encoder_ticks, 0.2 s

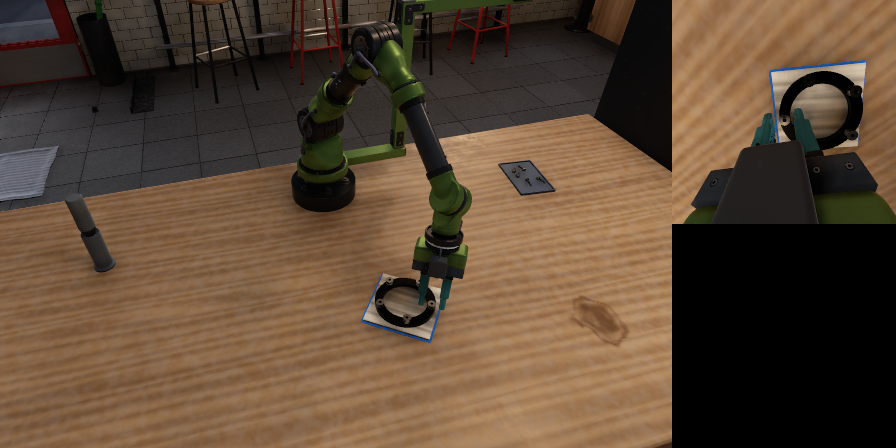R joints -21 35 -4 100 -24 44 48, 460 108 44, 19 -13 -97, -53 -85 1, 30. Camera 1023 -227 782, -74 19 -65, 26 96 -2
1806,2446,1997,3185,1774,2546,2598,30

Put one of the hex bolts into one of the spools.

1804,2409,2011,3185,1777,2601,2569,30
